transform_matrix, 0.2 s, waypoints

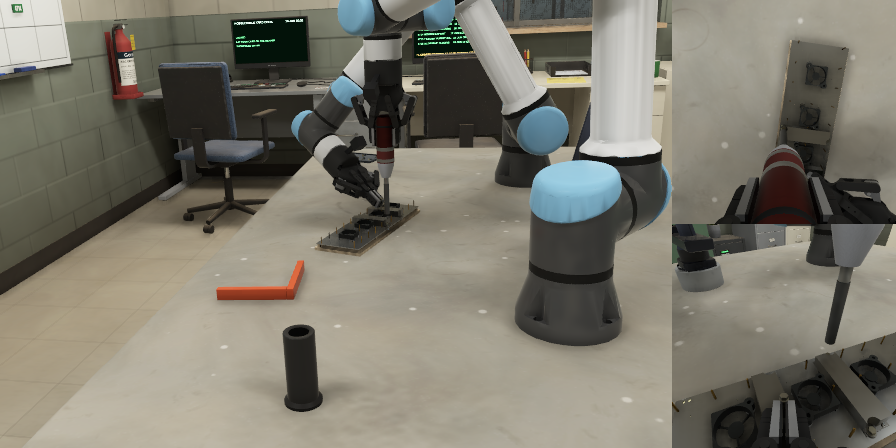R 416 -81 49, -67 56 -50, 64 77 0, 2. L 374 20 212, 0 -1 -100, 98 -18 0, 36. Camera 209 1367 463, 19 -93 -31, -98 -18 -5
right matrix: -0.379 0.642 -0.666 0.416 0.319 0.766 0.557 -0.081 0.869 -0.001 -0.495 0.049; gripper: 0.002
left matrix: 0.176 0.984 0.001 0.374 0.984 -0.176 -0.006 0.020 -0.006 0.002 -1.000 0.212; gripper: 0.036

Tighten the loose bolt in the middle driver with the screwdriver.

right matrix: -0.383 0.643 -0.663 0.415 0.323 0.766 0.556 -0.080 0.865 -0.001 -0.501 0.047; gripper: 0.001
left matrix: 0.175 0.984 0.002 0.375 0.984 -0.175 -0.007 0.021 -0.006 0.003 -1.000 0.206; gripper: 0.027
